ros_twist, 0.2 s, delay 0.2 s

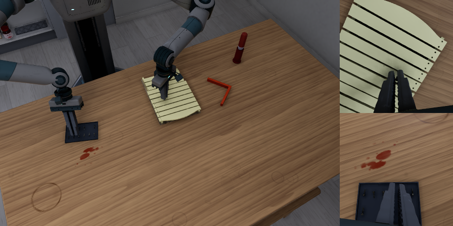R 609 -267 48, 46 -12 -88, -45 -89 -11, 8. L 613 178 62, 0 0 -100, 50 -86 0, 6. Base. Camera 1363 -198 1133, -50 27 -82, 46 89 2

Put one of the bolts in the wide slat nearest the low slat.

right_twist: {linear: {x: 0.000, y: -0.008, z: -0.025}, angular: {x: -0.05, y: 0.01, z: 0.01}}
right_gripper: {position: 0.009}
left_twist: {linear: {x: 0.000, y: 0.000, z: 0.000}, angular: {x: 0.00, y: 0.00, z: 0.00}}
left_gripper: {position: 0.004}
cmd_vel: {linear: {x: 0.000, y: 0.000}, angular: {z: 0.00}}
